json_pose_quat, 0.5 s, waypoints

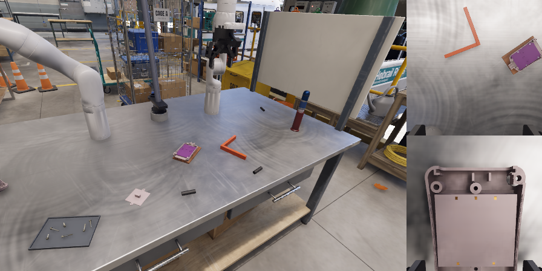R 296 -745 24, 0 0 -100, 87 50 0, 85. L 342 157 367, 0 0 -100, 0 -100 0, 85. Camera 1053 -381 554, -71 47 -52, 52 85 6
{"right": {"position": [0.296, -0.745, 0.024], "rotation": [0.002, -0.499, -0.866, -0.001], "gripper": 0.085}, "left": {"position": [0.342, 0.157, 0.367], "rotation": [0.001, -1.000, -0.001, 0.000], "gripper": 0.085}}

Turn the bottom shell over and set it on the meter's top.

{"right": {"position": [0.296, -0.745, 0.022], "rotation": [-0.002, -0.499, -0.866, -0.001], "gripper": 0.060}}
